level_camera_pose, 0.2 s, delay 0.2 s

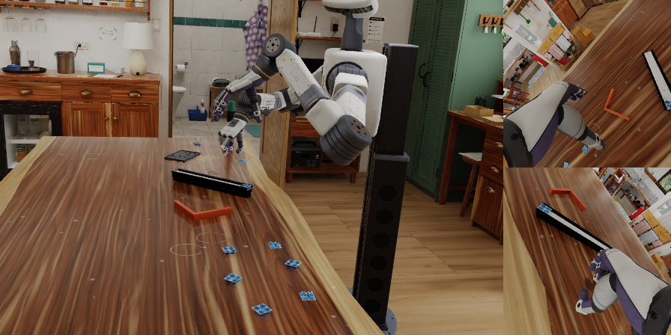R -46 496 1875, 1 100 0, -64 0 -77, 26, tips 16 18 107, 16 75 107, 6 44 74, -10 41 66, -21 39 60. L -23 269 1439, 0 100 0, 100 0 -9, 96, tips 15 12 123, 21 -106 124, 4 -106 125, -13 -107 122, -28 -104 102. Base. Camera 574, 1 28 96, 100 -5 0
R489624719501600500436500423026t500500500i500500500m500500500r500500500l500500500 L494567610500600500600500491096t500500500i500500500m500500500r500500500l500500500 B500500500

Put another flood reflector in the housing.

R483623743500600499430500428027l500500499
